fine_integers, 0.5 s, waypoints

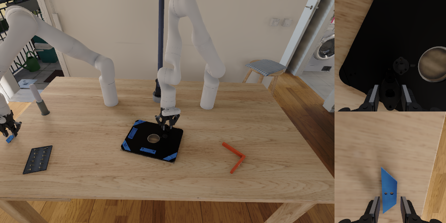R 398 -783 36, 3 -17 -98, 15 -97 18, 32. L 339 52 68, 0 1 -100, 26 -96 -1, 32. Camera 1072 28 783, -77 2 -64, 0 100 4
39812,-78326,3588,29564,2273,284,3187,33937,5197,6763,-31079,-4176,28,3244

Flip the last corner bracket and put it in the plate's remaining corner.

39751,-78339,3016,29561,2279,294,3185,33974,5290,6533,-31083,-4204,2,2294
